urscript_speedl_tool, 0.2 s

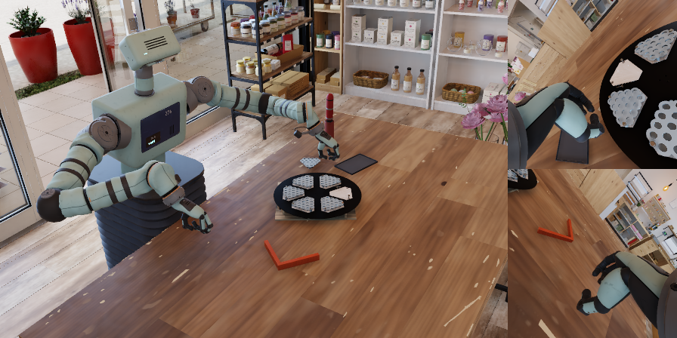R -219 859 1212, 0 100 0, 89 0 -45, 18, tips 14 18 91, 14 60 92, 5 36 62. L 214 912 1692, -1 100 2, -91 -2 42, 0, tips 14 -28 87, 17 -45 86, 6 -36 60. Base. Camera 1007, -3 48 88, 100 7 0

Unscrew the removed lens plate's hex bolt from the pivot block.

speedl(in_tool([0.000, 0.000, 0.000, 0.00, 0.00, 0.00]), a=5) # right
rq_move(198) # right
set_thumb([0.000, 0.000, 0.000]) # right
set_index([0.000, 0.000, 0.000]) # right
set_middle([0.000, 0.000, 0.000]) # right
speedl(in_tool([0.119, -0.118, 0.003, -0.03, 0.00, 0.70]), a=5) # left
rq_move(255) # left
set_thumb([0.002, -0.011, 0.002]) # left
set_index([-0.005, -0.011, 0.019]) # left
set_middle([-0.001, 0.000, -0.012]) # left
set_base([0.000, 0.000, 0.00])
